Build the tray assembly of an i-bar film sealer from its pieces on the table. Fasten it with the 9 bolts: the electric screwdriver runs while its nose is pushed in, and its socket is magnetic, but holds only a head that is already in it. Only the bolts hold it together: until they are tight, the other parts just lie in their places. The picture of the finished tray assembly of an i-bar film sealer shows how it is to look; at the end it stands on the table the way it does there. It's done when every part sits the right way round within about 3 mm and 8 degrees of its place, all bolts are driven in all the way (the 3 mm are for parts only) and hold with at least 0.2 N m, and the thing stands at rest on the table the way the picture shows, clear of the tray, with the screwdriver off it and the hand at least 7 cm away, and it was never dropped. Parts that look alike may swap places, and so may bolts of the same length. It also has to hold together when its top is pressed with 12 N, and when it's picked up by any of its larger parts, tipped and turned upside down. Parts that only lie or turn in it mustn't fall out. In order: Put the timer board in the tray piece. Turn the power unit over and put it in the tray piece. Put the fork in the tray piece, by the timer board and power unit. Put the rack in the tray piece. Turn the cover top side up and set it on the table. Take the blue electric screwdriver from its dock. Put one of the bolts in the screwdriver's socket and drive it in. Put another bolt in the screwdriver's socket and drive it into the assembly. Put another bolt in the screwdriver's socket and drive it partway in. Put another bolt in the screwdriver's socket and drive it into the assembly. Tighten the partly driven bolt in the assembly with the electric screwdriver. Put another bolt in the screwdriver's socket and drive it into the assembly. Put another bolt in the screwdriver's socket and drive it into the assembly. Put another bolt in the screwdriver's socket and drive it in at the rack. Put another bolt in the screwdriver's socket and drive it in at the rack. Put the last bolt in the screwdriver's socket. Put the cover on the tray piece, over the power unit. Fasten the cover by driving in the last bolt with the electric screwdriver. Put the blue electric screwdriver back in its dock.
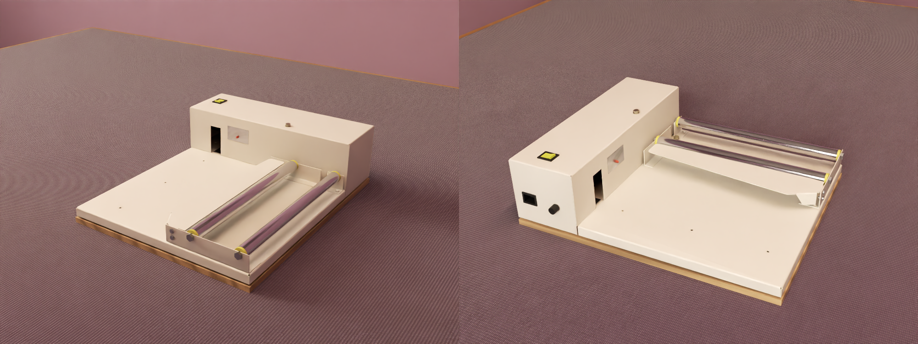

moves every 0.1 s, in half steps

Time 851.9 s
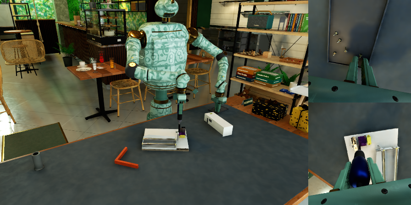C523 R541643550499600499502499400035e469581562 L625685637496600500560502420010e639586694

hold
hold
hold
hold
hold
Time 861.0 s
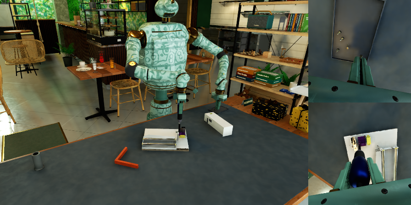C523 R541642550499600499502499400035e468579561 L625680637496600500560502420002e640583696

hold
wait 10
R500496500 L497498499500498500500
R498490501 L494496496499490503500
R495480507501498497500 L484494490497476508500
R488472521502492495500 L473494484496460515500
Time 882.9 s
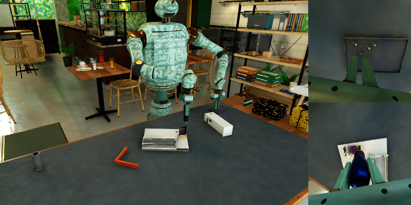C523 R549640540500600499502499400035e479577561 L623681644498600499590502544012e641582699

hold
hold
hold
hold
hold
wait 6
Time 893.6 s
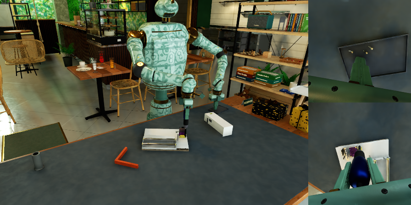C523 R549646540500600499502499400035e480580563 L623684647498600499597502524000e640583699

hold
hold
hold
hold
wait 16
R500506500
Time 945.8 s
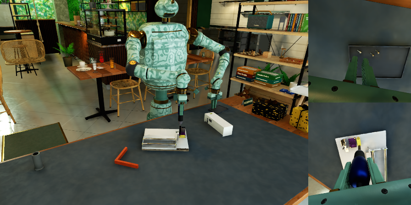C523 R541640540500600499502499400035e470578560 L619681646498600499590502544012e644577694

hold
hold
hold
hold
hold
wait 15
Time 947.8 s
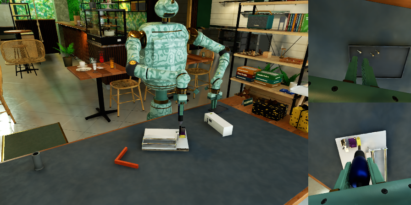C523 R541640540500600499502499400035e470578560 L619681646498600499590502544012e644577694

hold
hold
L498500501500500500505
R498500501 L497502504
R496502502 L495506504
R496504502 L495508507
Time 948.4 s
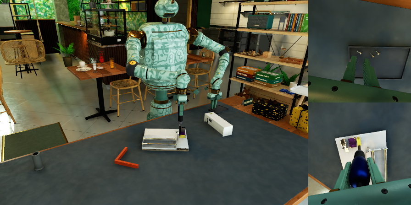C523 R540640540500600499502499400035e469578561 L618681647498600499590502544017e643578694

R498504501 L495508507
R501504502 L495508507
R501506502 L494508505
R499506503 L495508504
R499504503 L497508504
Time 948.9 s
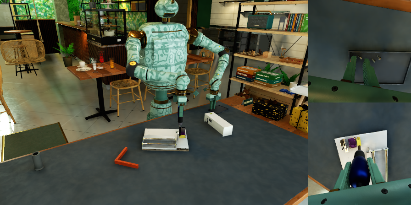C523 R540642540500600499502499400035e470579561 L617684648498600499590502544017e643579694

R501502502 L499508503
R500502500 L498508501
R500498500 L500498500
hold
hold
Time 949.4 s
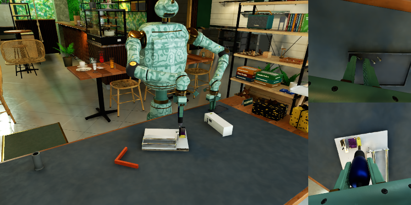C523 R540643540500600499502499400035e470579561 L617685648498600499590502544017e643580694

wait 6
R498496501
R496494502
R496492502
hold
hold
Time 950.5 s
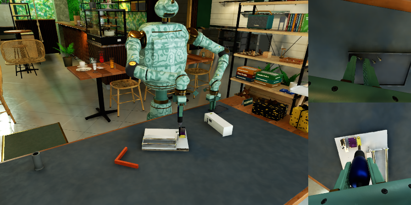C523 R540642540500600499502499400035e469579561 L617685648498600499590502544017e643580694

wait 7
R498498501
R498500501
R500502500
R500502500
R500500500
R500500500
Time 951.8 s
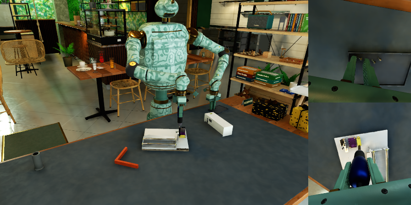C523 R540643540500600499502499400035e469579561 L617685648498600499590502544017e643580694

R500502500
R498504501
hold
R498502501501500502500
R498502501
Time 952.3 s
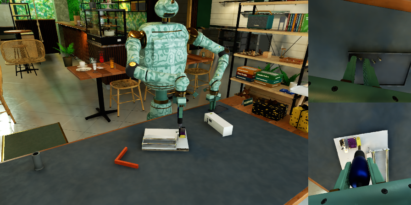C523 R540644540501600499502499400035e469580561 L617685648498600499590502544017e643580694

R498502501
R498498501500500500500
hold
R498498501501500502500
hold
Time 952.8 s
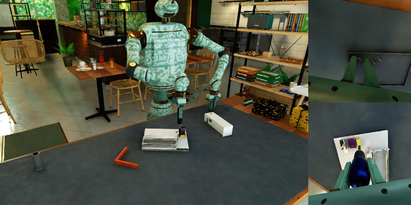C523 R540644540501600499502499400035e469580561 L617685648498600499590502544017e643580694

hold
hold
hold
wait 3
L501502502
hold
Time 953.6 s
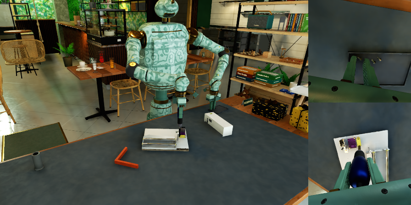C523 R540644540501600499502499400035e469580561 L617685648498600499590502544017e643580694

L498504501
hold
L500502500
L500502500
L500504500
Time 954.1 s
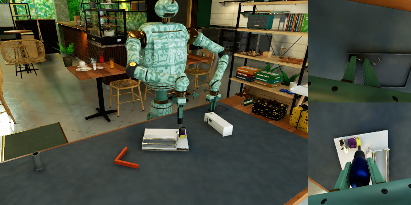C523 R540644540501600499502499400035e469580561 L617686648498600499590502544017e642580693

hold
hold
R498498501500500500500
hold
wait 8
R500498500
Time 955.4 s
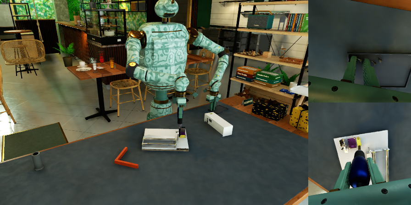C523 R540644540501600499502499400035e469580562 L617686648498600499590502544017e642581693

R503496501 L501498502
R503498501 L501496502500500500497
R500502500
R498506501 L500498500500500500497
R496510502
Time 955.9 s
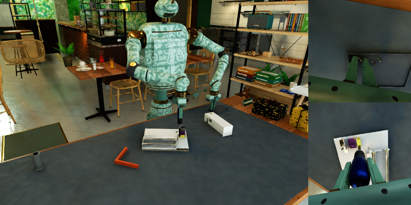C523 R540645540501600499502499400035e470580562 L617686648498600499590502544011e642580694

R496510502 L500500500500500500497
hold
R498508501
hold
hold
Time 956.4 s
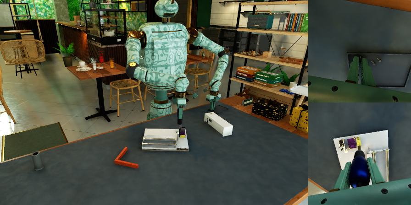C523 R540645540501600499502499400035e469580562 L617686648498600499590502544007e642580694

L500496500
L502492499
L508490494
R499508503 L513492489
L513500489
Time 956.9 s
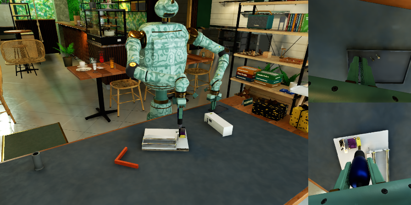C523 R540645540501600499502499400035e470580562 L618684647498600499590502544006e643579694

L509506491
L505506496
R497508504 L502504499500500500511
R496508502
hold
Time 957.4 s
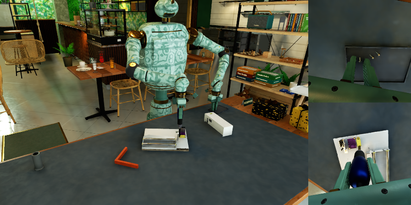C523 R540645540501600498502498400035e469581562 L620685646498600499590502544018e643580693

hold
hold
hold
R498508501
L500496500
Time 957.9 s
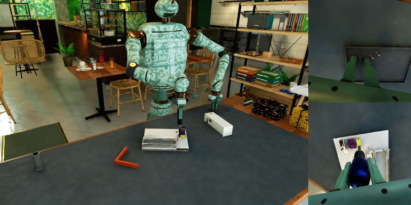C523 R540646540501600499502499400035e470581562 L620685646498600499590502544017e643580693

R498508501 L500490500500504500497
L500480500500512500509
L497472499500526500500
L496468497500546500497
L496472497498564501500
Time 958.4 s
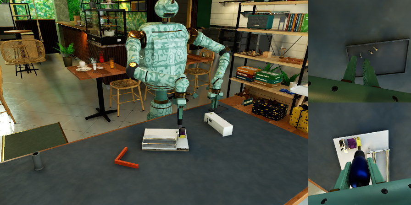C523 R540646540501600499502499400035e470581562 L619680646498600500597502525014e644577694

L495482498498580501500
L494490501498590501500
L493496499498594501500
L493500499498594501500e504490485
L495504498498590501503
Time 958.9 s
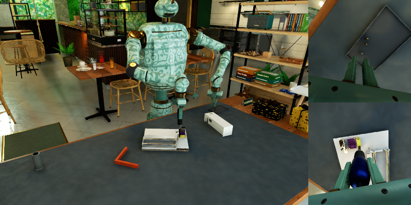C523 R540646540501600499502499400035e470581562 L619677646497600500585503448014e645574693

L495506498498580501500
L496508500498564501497
L497510499498544501500
L499510498498524501500
L500508500500510500500
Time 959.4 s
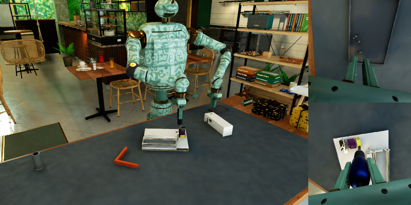C523 R540646540501600499502499400035e470581562 L618680645496600500548502412013e645574690

L500504500
hold
L500500500500500500503
hold
L500500500500500500497
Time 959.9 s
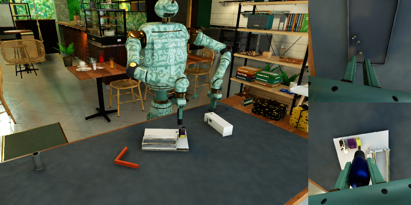C523 R540646540501600499502499400035e470581562 L618680645496600501547502412016e645574690

hold
hold
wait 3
L500498500499500498503
hold
L498500501500500500497
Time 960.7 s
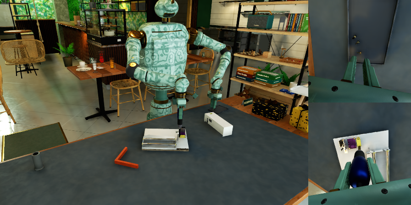C523 R540646540501600499502499400035e470581562 L618680645497600500547502412017e645574690

R501502502 L498500501
R501498502
R501496502
R500494500
R500492500
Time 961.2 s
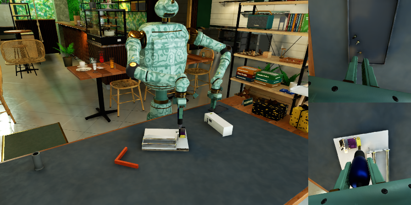C523 R540645540501600499502499400035e470580562 L618680645496600500547502412012e645574690

R500488500
hold
R500492500
R498496501
hold
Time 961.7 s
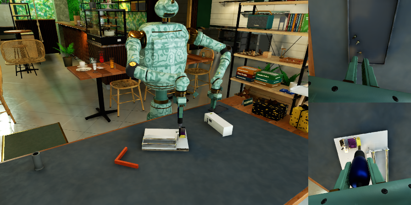C523 R540644540501600499502499400035e470580561 L618680645496600500547502412012e645574690

hold
hold
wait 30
L500496500500506500500
L501492502500516500500
L500490504500532500500
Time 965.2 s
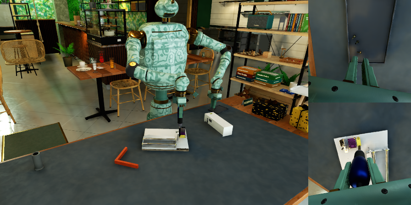C523 R540644540501600499502499400035e469580561 L618680645496600501542502409012e645574690

L499488507499548498500
L499490507499564498500
L499492507500574500500
L499496507500580500500
L502498508500582500500e505488487
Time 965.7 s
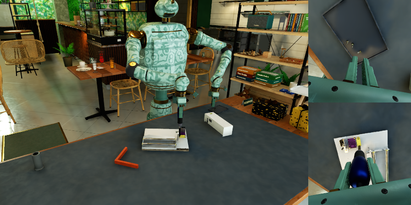C523 R540644540501600499502499400035e469580561 L618678646497600502491502400012e646571690

L502502508500576500500
L500506509500570500500
L499508507500554500500
L500508504500538500500
L501508502500522500500
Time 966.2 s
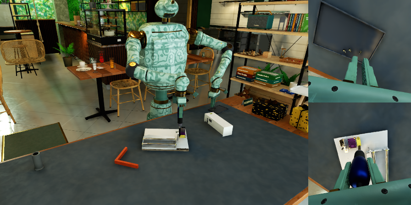C523 R540644540501600499502499400035e469580561 L618679647499600503433502426012e646570687

L499508503500510500500
hold
hold
L500500500
hold
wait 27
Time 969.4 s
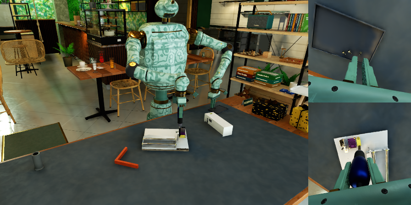C523 R540644540501600499502499400035e469580561 L618681648499600503430502429012e646571687

L500500500500500500497
L501504502500502500509
L503506501500504500500
L501508502500506500500
L498510501502506499500
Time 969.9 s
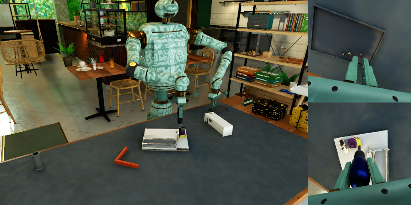C523 R540644540501600499502499400035e469580561 L619682648499600503428502431011e646571686

L499510503502506499500
L501508502500504500500
L500510500
L498510501500500500503
L498508501
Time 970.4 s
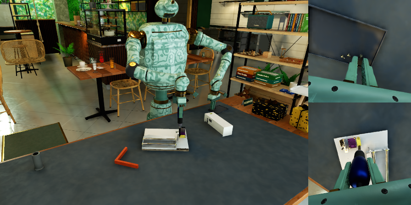C523 R540644540501600499502499400035e469580561 L618685648499600504426502433013e645573684

L501506502500500500497
hold
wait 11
L498500501
hold
L497502499
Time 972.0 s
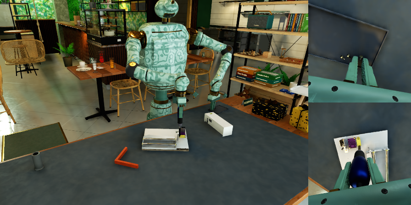C523 R540644540501600499502499400035e469580561 L618686648499600504426502433010e645574684

L497502499500500500497
L498500501500500500509
L501500502498502501497
hold
L500500500500500500500
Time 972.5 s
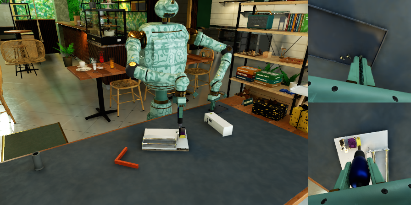C523 R540644540501600499502499400035e469580561 L618686648499600504426502433004e645574684

hold
hold
hold
hold
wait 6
L501496502
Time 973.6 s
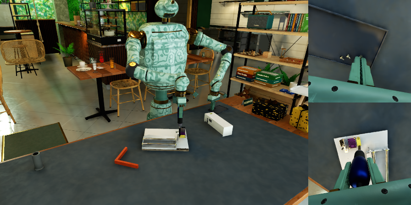C523 R540644540501600499502499400035e469580561 L618686648499600504426502433002e645574684

L501488502
L499478503
L500472500
L500474500e504490518
L501480502
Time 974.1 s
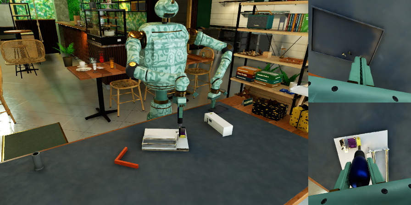C523 R540644540501600499502499400035e469580561 L619681648499600504426502433002e646571687

L499488503
hold
L500500500
hold
hold
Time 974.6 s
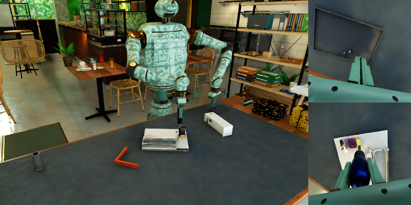C523 R540644540501600499502499400035e469580561 L619679648499600504426502433002e646570688

hold
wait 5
R501492502 L496498497500492500500
R504486503 L493496495500480500500
R511476508501496497500 L486496489502462499500
R524468517501492497500 L480494481501446497500
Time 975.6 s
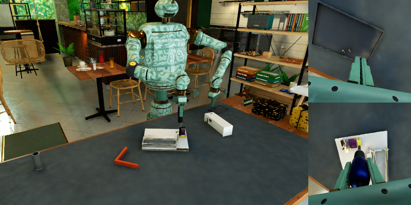C523 R541641541501600499503499400035e470579561 L617679647499600504437503423002e646571687

R539462530502486495500 L475490475502428499500
R552460544504478494500 L471490472501416502500
R557460559505474491500 L467490469500408504500
R560462571504470489500 L466490465501408506500
R552462577505468487500 L464490466501408511500
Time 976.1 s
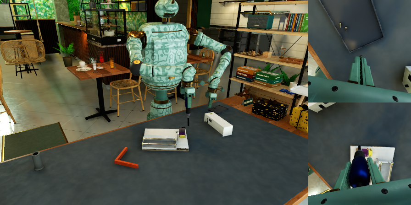C523 R554632554508600503523501403035e477577560 L610677639494600503508503400002e644575684

R543460581505468487500 L465492468501408511500
R529460584504468485500 L466492470502410514500
R517458587502466486500 L467490467503408516500
R500460589502468486500 L465490468506408517500
R489462592502468486500 L462490467509410518500
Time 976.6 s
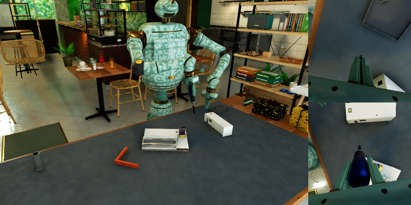C523 R561621576519598509551498414035e478576561 L600675631482598495579512440002e642579684

R481470586503472488500 L462488467510412522500
R481478576502476490500 L464486466509414524500
R482492560501482493500 L467486467511414528500e494508496
R487504542499488494500 L467488467513416532500
R495512522 L465488468516418532500
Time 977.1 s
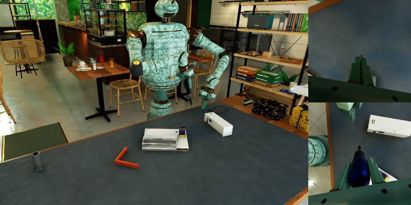C523 R556617594526596513567493426035e475578561 L590671622467593485592536517002e640582682

R501514511502498499500e500520509 L463488469517420536500
R502508504 L464486471520424537500
L465486468523424540500
L465486468526426541500
L466486470527428543500
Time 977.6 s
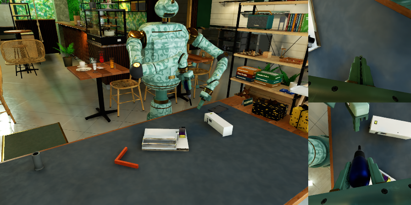C523 R557619596526596514567493426035e475581562 L579668613451583473541549577002e638587682

L467486472529432546500
L468486471530438548500
L468486471529442551500
L468486471530446552500
L472486474528454549500
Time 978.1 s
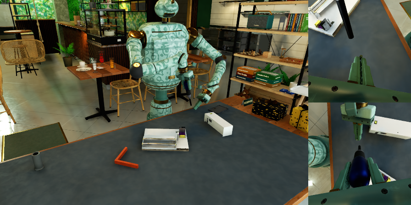C523 R557619596526596514567493426035e475581562 L571664605436567462472526592002e634592683

L475486476523462544500
L483490484517472532500
L490494489512482521500
L493496495505492511500
hold
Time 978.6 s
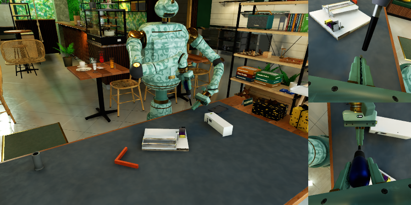C523 R557619596526596514567493426035e475581562 L567661600429555456448501585002e631597683

hold
hold
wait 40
L500498500500498500497
L498496501
L498494501500500500500
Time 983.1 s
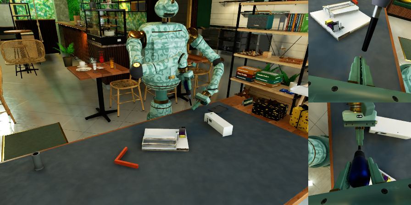C523 R557619596526596514567493426035e475581562 L567661600429555455447501585002e631597683

L496490502
L496488502
L496488500
L497488499
L497488499
